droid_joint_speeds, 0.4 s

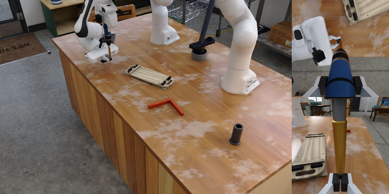R joints -12 41 12 116 72 81 25, 563 -170 97, -17 98 -13, 99 17 0, 2. L joints 49 35 -4 74 3 72 45, 561 -162 294, -1 1 -100, 1 100 1, 37. Camera 1173 1180 917, -43 -67 -60, -84 55 -2

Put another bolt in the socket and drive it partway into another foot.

[0.00, 0.00, 0.00, 0.00, 0.00, 0.00, 0.00, 1.00, -0.09, 0.01, 0.14, 0.01, -0.09, -0.02, -0.77, 1.00]
